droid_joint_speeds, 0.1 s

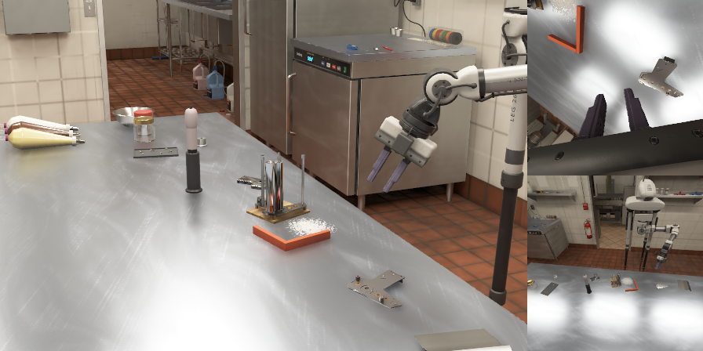R joints -87 96 96 118 88 53 -77, 712 149 201, 41 -24 -88, -61 64 -46, 27. Torso joints 690. Base. Camera 1420 1350 648, -34 -89 -30, -93 36 -1

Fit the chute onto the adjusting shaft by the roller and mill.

[-0.55, -0.22, -0.04, -0.11, -0.18, -0.16, 0.47, 0.76, 0.000, 0.000, 0.000, 0.00]
